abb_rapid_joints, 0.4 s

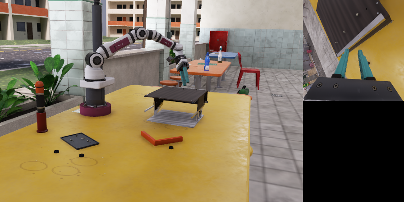R joints -49 56 58 -70 98 -11, 440 272 925, 37 -54 -76, -53 55 -65, 27. Camera 773 -1317 1193, -31 92 -23, 94 33 3
MoveAbsJ [-49.0,56.0,57.5,-69.7,97.5,-10.8], vmax, fine, tool0;
g_MoveTo 27.0;

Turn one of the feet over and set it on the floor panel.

MoveAbsJ [-47.8,54.7,61.4,-63.9,83.7,10.9], vmax, fine, tool0;
